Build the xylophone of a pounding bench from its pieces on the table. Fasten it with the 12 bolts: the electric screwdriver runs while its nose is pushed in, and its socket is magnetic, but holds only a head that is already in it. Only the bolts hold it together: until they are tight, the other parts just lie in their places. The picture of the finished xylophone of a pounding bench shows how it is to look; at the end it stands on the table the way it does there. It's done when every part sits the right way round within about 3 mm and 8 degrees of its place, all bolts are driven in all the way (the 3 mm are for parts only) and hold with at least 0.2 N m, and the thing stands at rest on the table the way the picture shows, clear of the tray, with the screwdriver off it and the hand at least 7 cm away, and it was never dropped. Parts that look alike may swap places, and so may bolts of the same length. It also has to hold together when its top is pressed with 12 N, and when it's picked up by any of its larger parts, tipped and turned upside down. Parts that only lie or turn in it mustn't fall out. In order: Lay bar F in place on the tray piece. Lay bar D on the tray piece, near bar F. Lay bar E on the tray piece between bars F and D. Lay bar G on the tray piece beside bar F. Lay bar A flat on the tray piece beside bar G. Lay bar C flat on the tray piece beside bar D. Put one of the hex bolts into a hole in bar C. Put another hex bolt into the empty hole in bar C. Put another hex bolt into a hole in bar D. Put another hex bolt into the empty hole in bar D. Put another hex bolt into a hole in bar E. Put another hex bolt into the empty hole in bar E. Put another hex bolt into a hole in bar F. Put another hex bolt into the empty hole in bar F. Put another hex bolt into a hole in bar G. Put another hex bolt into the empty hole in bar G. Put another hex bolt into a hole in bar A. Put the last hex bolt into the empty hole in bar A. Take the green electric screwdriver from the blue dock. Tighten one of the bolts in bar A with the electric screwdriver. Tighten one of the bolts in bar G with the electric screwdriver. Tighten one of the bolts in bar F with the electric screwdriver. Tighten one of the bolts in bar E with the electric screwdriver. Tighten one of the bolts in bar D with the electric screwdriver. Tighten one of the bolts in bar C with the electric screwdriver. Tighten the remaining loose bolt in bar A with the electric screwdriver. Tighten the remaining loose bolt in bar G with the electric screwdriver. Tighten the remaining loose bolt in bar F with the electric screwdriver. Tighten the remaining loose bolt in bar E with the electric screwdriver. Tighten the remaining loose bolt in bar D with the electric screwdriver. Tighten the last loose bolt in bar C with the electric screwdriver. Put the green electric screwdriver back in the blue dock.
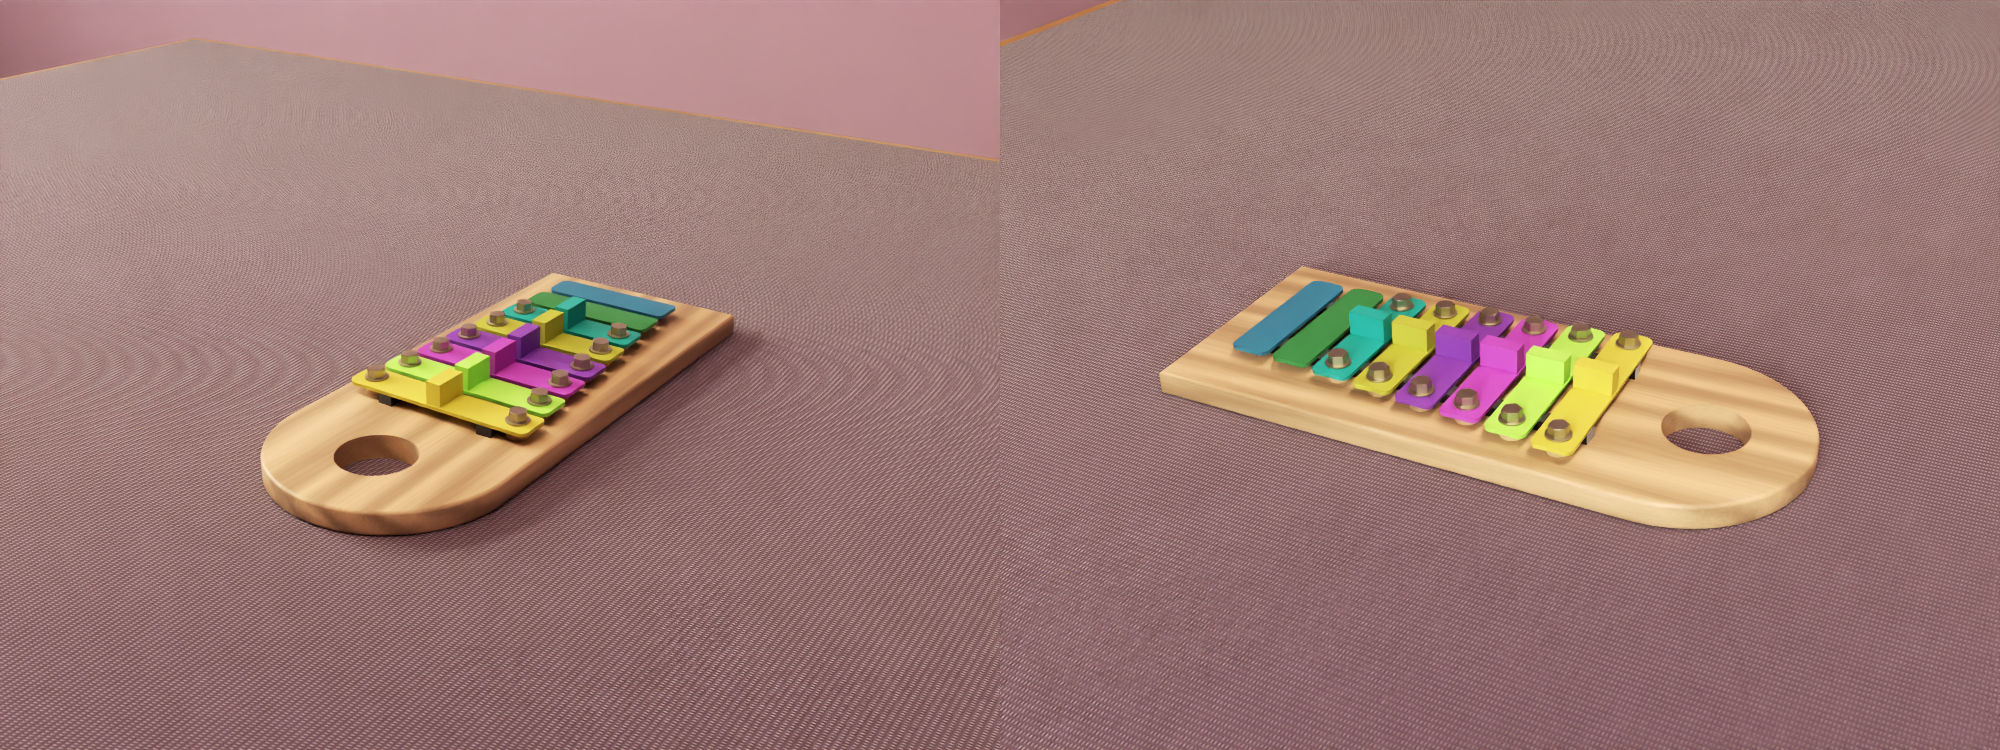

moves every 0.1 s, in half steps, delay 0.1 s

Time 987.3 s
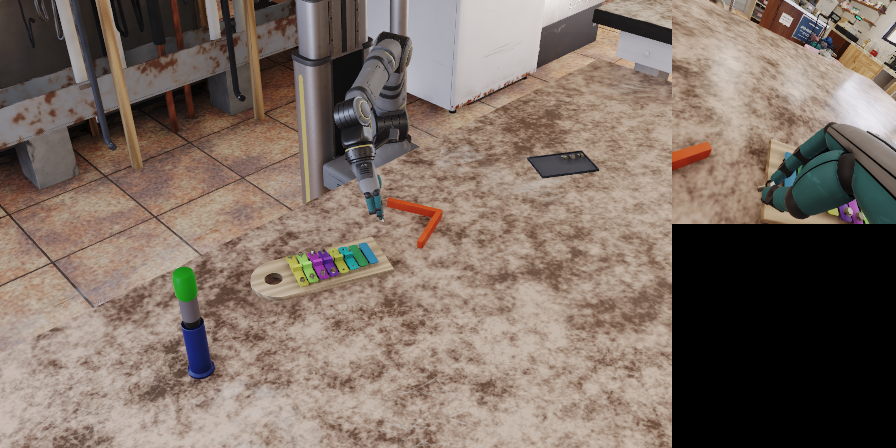C535 R514723573524597498494499400000t514531605i514548605m505537560e528676675

R419506452498526499500
R424510455500524500500
R428512457500524500500
R436516462499520502500
R447518468499518502500
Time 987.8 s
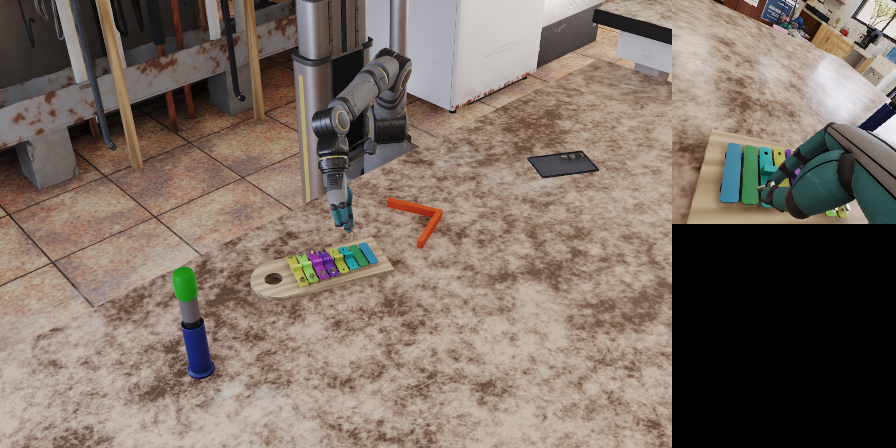C535 R498725564523597494477499403000t514531605i514548605m505537560e526683663

R461516476499512502500
R474512482498510499500
R486508489
hold
hold
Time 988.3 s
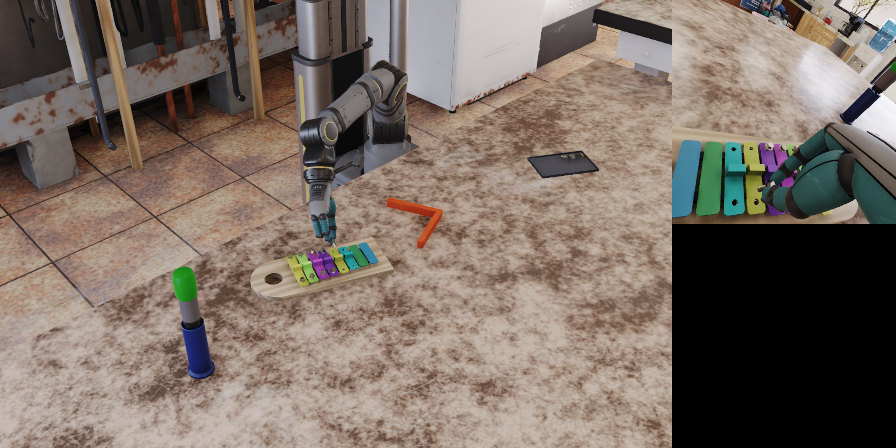C535 R490728559522597491468498405000t514531605i514548605m505537560e523688657

hold
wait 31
R499502502
R498506503
R500510504
R499514506
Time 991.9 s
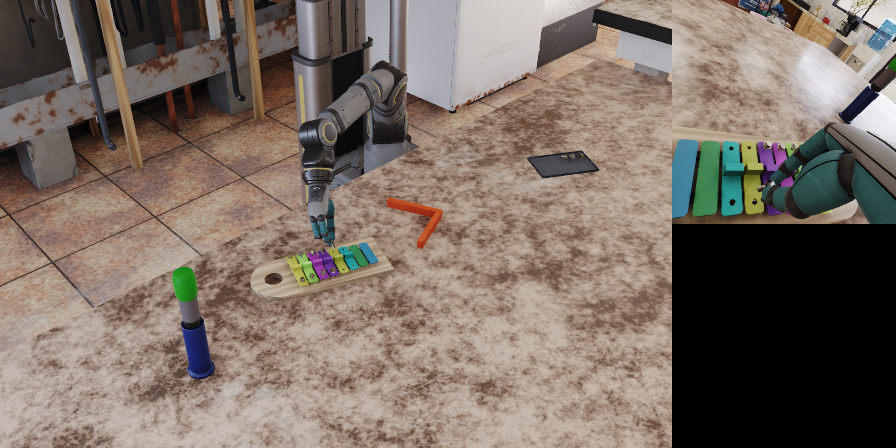C535 R490728559522597491468498405000t514531605i514548605m505537560e523687657

R499514506
R499514506
R501510503
R500508500
R500504500
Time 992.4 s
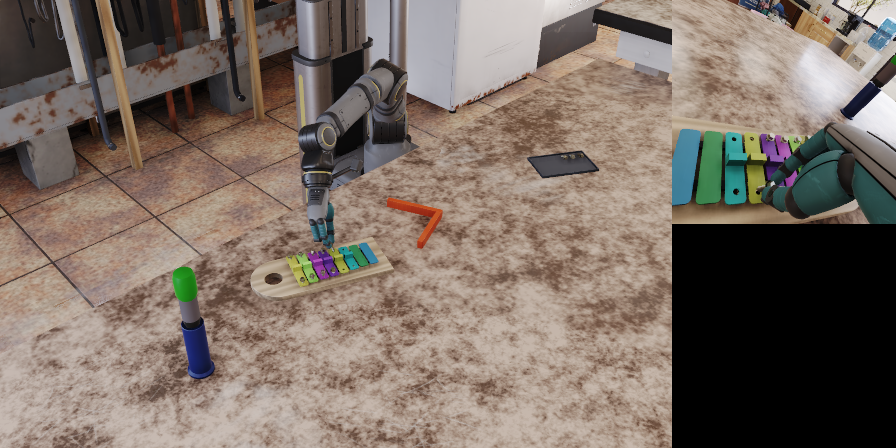C535 R489731560522597490468498405000t514531605i514548605m505537560e523687658

R497504501
hold
R497500501502500501500
R499500502502500504500
R500500500504500509500
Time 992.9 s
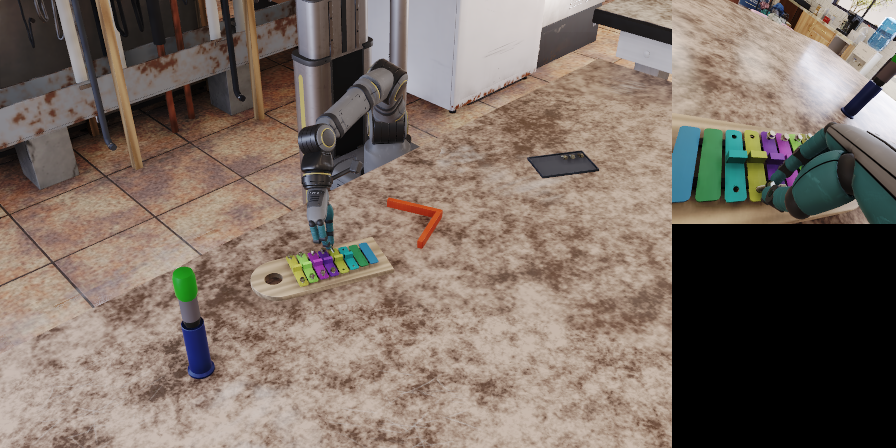C535 R489732560522597491468498405000t514531605i514548605m505537560e523687658

R505500499507500520500
R509498496510500529500
R514498497511500537500
R515498495513500540500
R515498495513500540500
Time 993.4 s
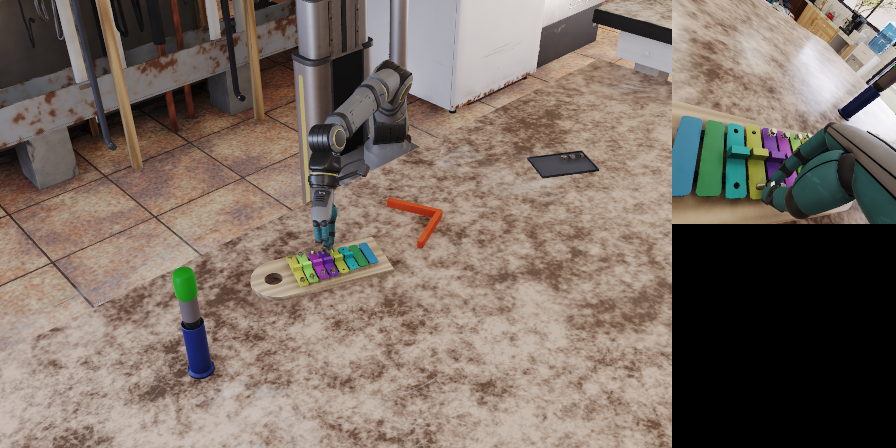C535 R489732560509600496468499405000t514531605i514548605m505537560e527687657

R515498495513500540500
R515500495512500538500
R512500496510500534500
R509500496507500523500
hold
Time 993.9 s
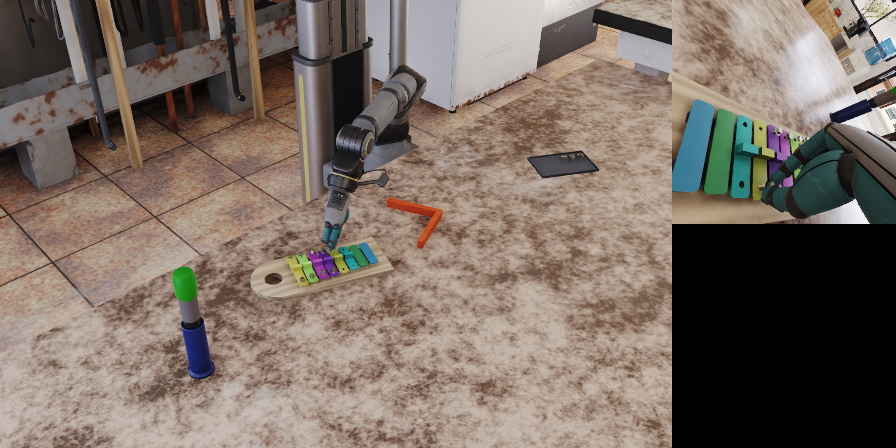C535 R491732559482598504468498405000t514531605i514548605m505537560e535690656

hold
hold
hold
hold
hold
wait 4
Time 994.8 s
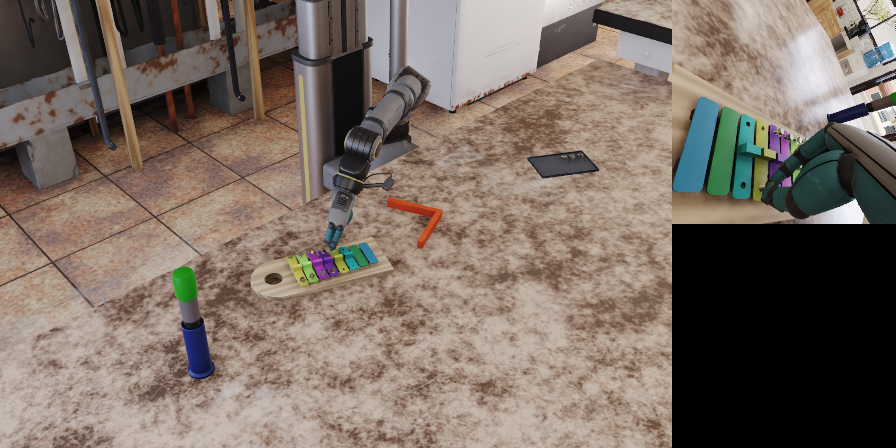C535 R492732559476597506469498405000t514531605i514548605m505537560e537690655

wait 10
R500500500502500501500
R501502498504500500500
R501504498508500502500
R501506498508500502500
R501504498506500501500
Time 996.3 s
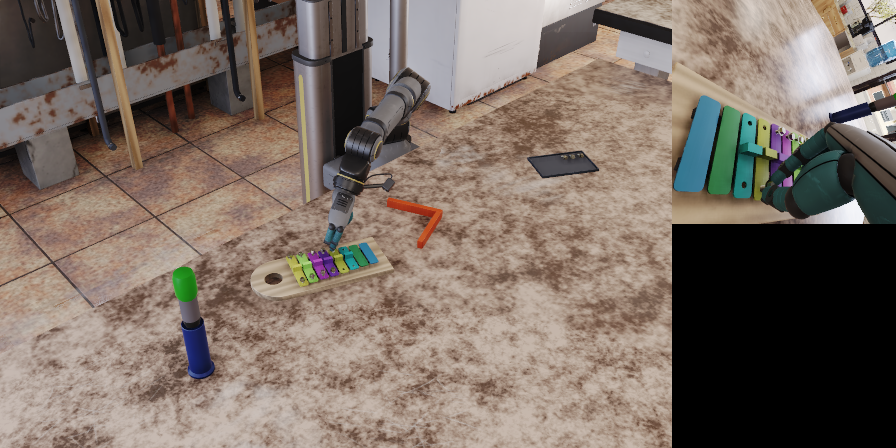C535 R492733559475597509469501405000t514531605i514548605m505537560e536692654

hold
R500502500
R500502500
Rt500501500i500499500
Rt500501500i500499500
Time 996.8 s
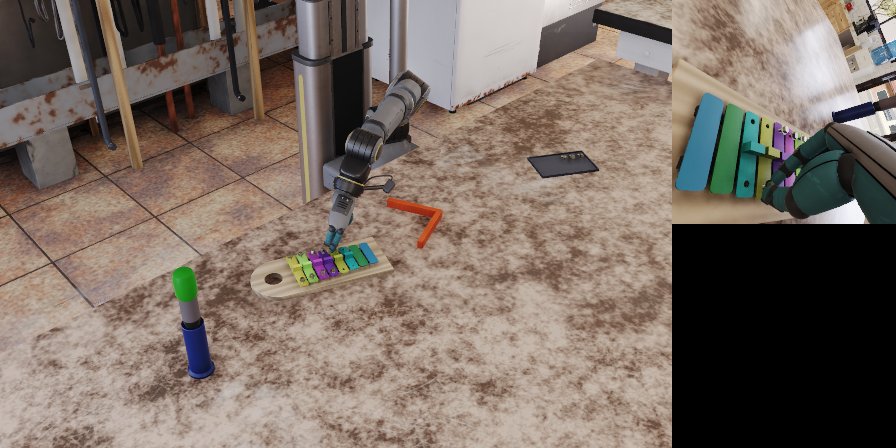C535 R492733559475596511469502405000t514531605i514548605m505537560e536692653

Rt500499500i500501500
Rt500498500i500502500
Rt500497500i500503500
hold
Ri500501500m500500501
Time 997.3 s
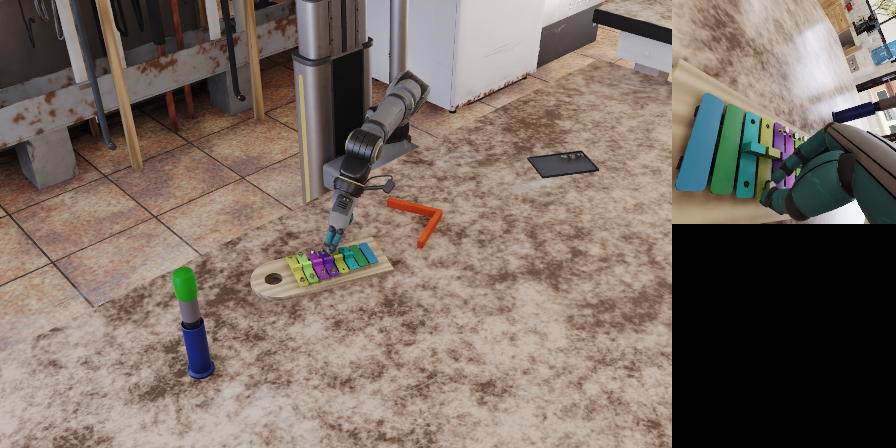C535 R492733559475596511469502405003t513528605i514551606m505537560e536692653

Ri499500500
Rt499499500m500500502
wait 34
R500496500
R500490500
R504482505
R509472512
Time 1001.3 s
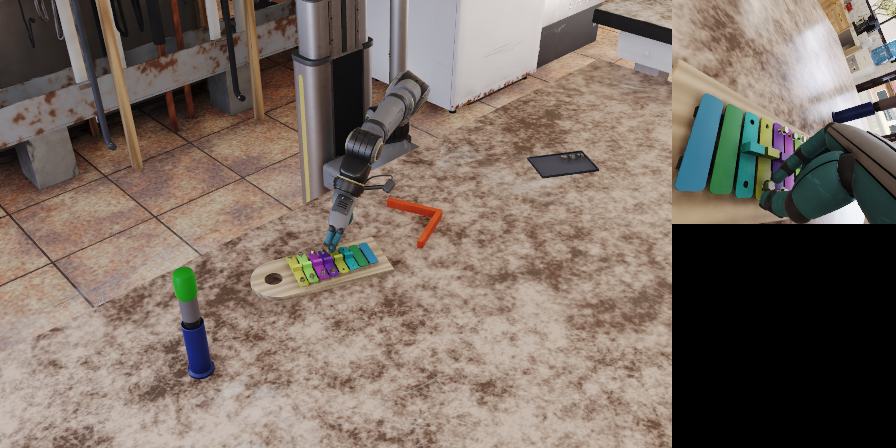C535 R492733559475596511469502405005t513527605i513551606m505537562e536692653

R522468529499498497500
R536466549
R551472575498498496500
R565480595499496495500
R573486609498496492500
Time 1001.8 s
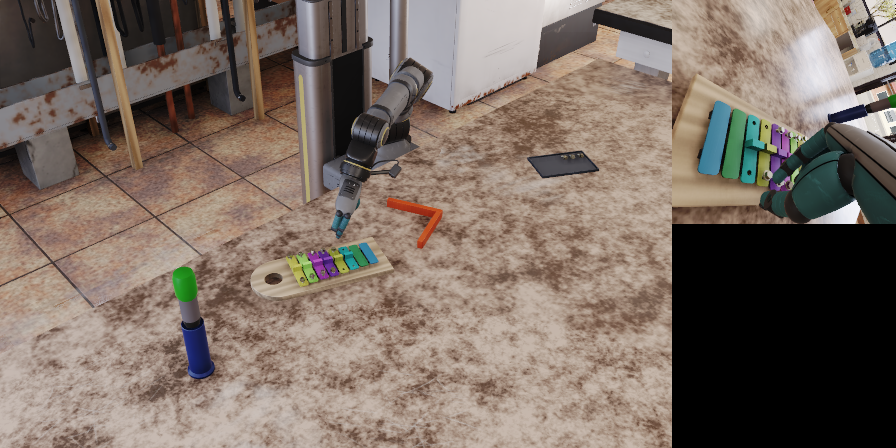C535 R498726568477597509470502405005t513527605i513551606m505537562e540683666

R576492615498496492500e490436638
R572496610501496491500e447444636
R568502601502496492500
R562506591502496492500e334480594
R565506590502496492500
